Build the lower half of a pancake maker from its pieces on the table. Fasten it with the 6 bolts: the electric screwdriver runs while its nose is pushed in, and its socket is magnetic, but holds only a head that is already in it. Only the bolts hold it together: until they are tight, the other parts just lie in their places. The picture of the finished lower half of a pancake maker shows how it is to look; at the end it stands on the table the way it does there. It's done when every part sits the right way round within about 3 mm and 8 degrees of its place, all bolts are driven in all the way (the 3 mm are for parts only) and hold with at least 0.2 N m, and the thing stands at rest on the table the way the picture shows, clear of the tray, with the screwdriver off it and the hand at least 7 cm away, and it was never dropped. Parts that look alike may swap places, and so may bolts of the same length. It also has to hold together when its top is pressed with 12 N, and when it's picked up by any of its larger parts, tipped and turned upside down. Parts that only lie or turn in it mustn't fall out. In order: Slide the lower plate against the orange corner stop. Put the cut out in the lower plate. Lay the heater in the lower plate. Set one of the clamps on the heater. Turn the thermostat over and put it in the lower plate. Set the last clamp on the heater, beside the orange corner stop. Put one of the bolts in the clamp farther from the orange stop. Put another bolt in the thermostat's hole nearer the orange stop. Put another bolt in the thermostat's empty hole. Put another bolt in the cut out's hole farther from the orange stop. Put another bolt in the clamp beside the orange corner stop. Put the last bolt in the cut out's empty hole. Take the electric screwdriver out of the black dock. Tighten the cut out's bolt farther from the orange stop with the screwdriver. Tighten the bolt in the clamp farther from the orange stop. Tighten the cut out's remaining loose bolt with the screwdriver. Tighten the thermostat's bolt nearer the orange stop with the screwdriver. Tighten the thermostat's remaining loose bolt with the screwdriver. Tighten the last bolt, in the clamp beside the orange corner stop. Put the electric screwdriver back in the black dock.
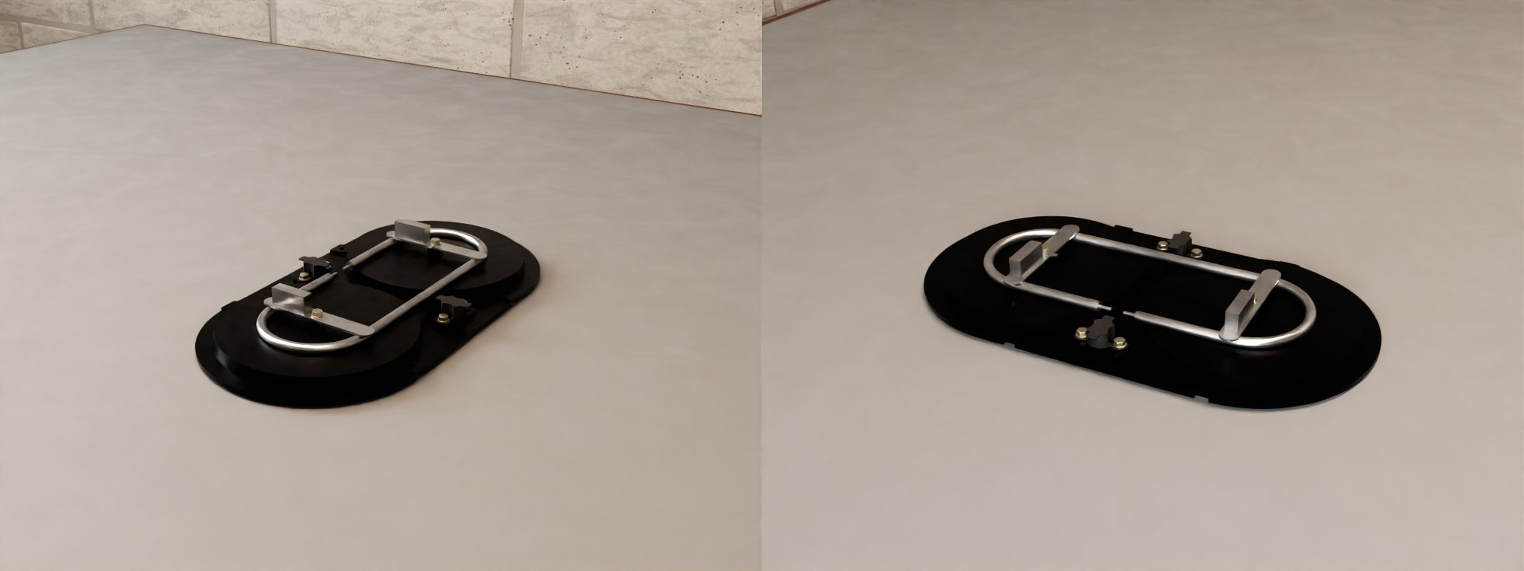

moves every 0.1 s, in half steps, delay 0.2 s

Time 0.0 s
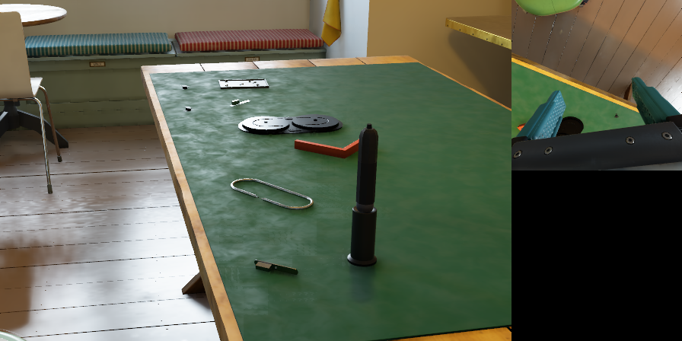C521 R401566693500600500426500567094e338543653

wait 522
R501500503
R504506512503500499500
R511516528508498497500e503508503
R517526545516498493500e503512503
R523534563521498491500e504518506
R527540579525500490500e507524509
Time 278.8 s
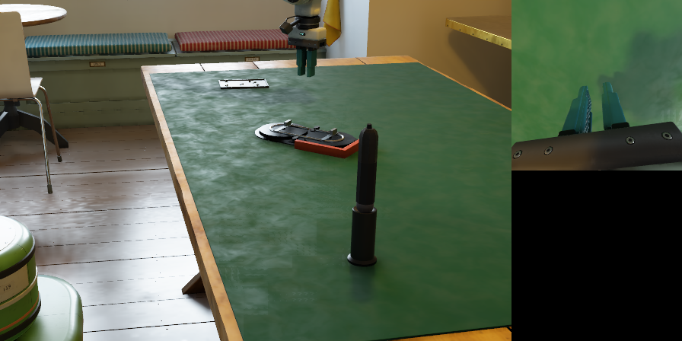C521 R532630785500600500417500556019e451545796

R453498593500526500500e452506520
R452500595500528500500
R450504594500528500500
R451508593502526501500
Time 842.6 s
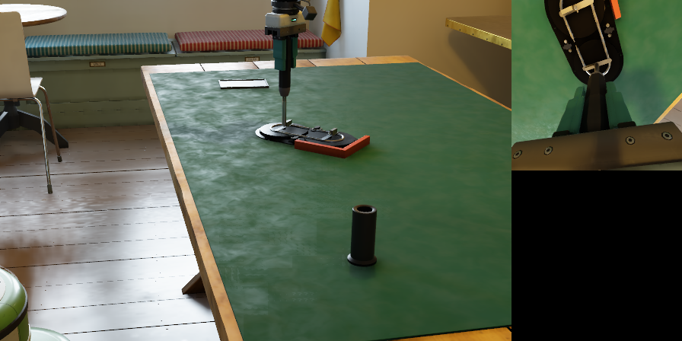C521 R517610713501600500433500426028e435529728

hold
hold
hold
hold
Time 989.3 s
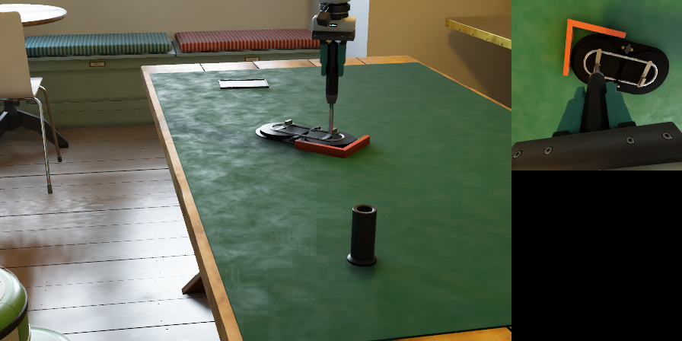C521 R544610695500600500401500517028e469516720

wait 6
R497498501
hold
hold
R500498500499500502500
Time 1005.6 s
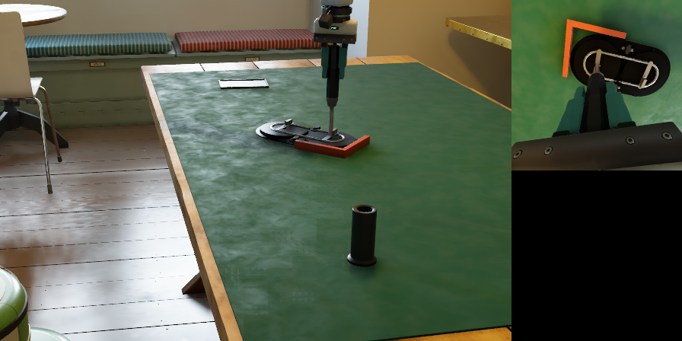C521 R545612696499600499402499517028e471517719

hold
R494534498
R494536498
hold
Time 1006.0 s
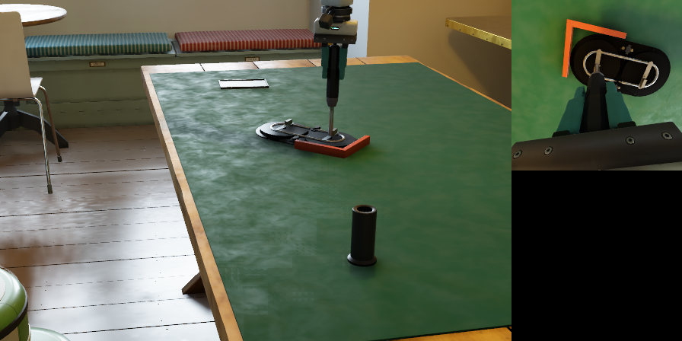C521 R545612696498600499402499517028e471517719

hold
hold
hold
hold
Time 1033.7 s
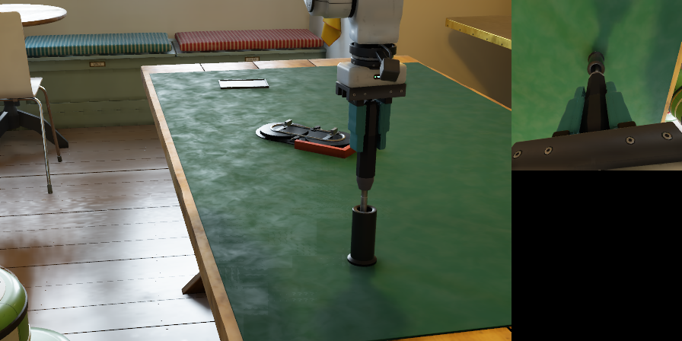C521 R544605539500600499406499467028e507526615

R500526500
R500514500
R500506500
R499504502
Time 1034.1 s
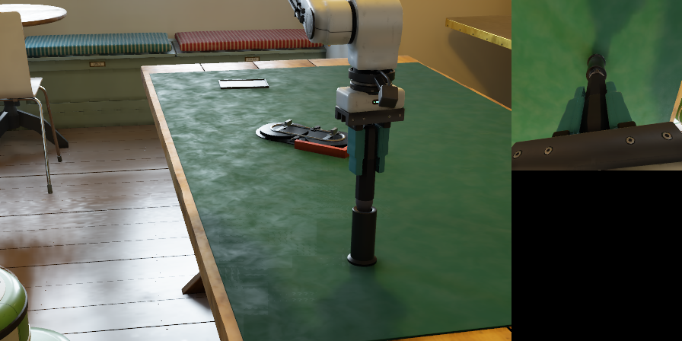C521 R544613539500600499406500467028e505531612

hold
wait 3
R497500501502500501518
hold
hold
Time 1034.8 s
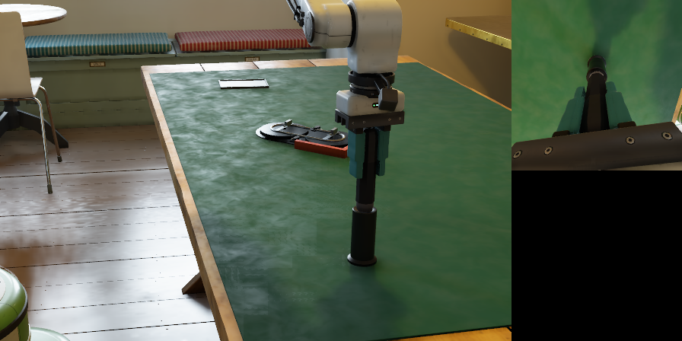C521 R545614539501600499406500467028e504531612

hold
hold
hold
hold
hold
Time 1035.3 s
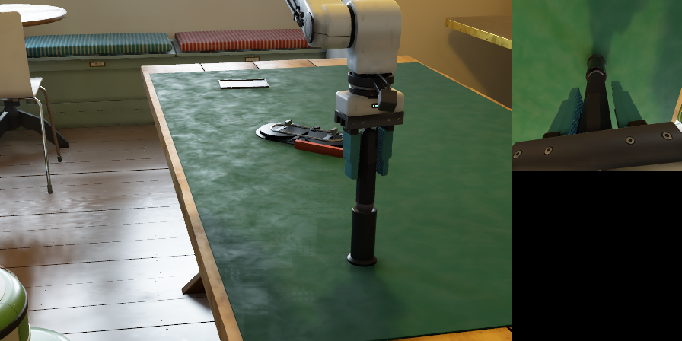C521 R544614539500600499406500467046e504531612

hold
R500500500
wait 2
R500494500500500500514
R500478500
R502460501
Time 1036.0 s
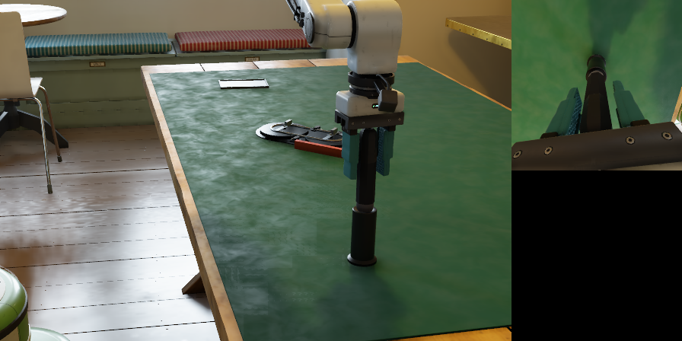C521 R544614539500600499406500467046e504531611

R502440501
R501426498
R501418498
R501418498
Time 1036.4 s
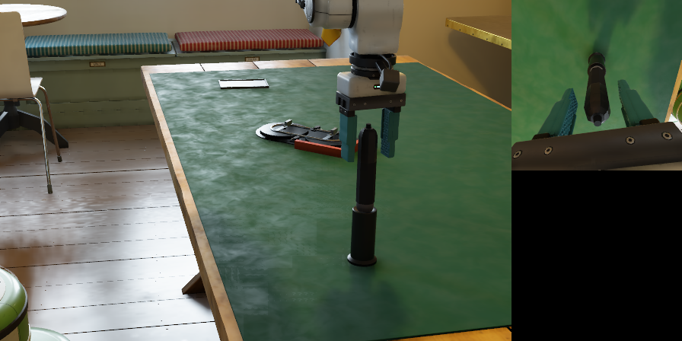C521 R545603539500600499406500467060e507526615

R498418499
R497422501
R497438501e507476509
R500458500
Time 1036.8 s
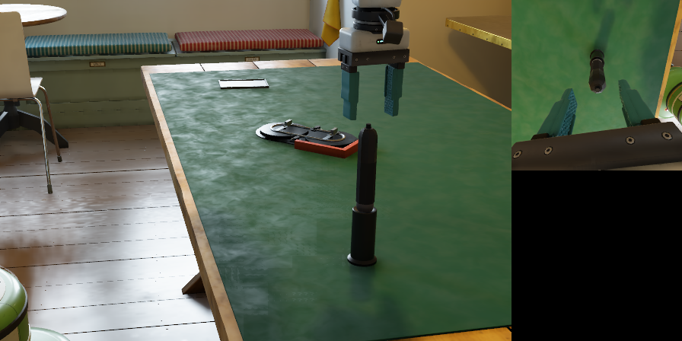C521 R545586539500600499406500467060e510517618

R500482500
R500494500
hold
hold
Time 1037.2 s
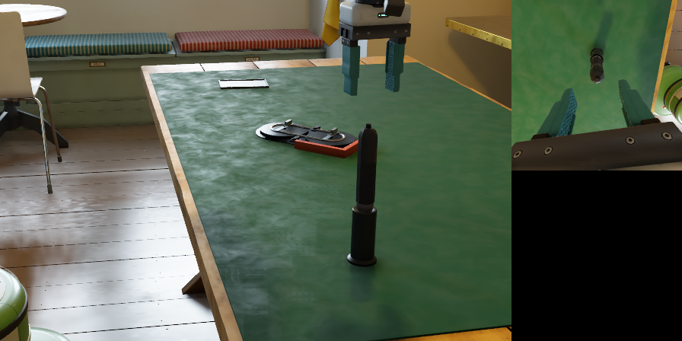C521 R545580539500600499406500467060e511515618

hold
hold
hold
hold
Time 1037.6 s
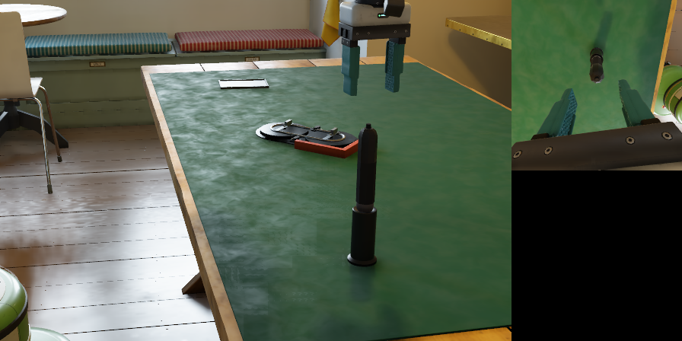C521 R545581539500600499406500467060e511515618

hold
hold
hold
hold
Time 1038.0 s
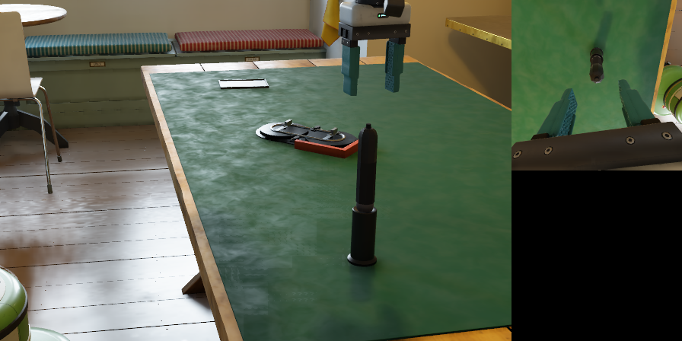C521 R545581539500600499406500467060e511515618

done
